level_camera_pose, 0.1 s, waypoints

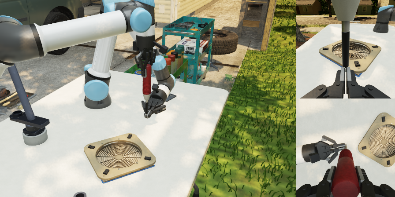R -2 419 1125, 4 100 -2, -52 0 -85, 35. L 7 637 1144, -38 20 -90, -92 0 39, 2. Camera 732, 0 44 90, 100 -1 0
R499605531504600498448500415035 L502659536462520410408500539002

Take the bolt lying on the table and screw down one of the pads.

R499605531504600499473500404026 L502659536462520410408500539000
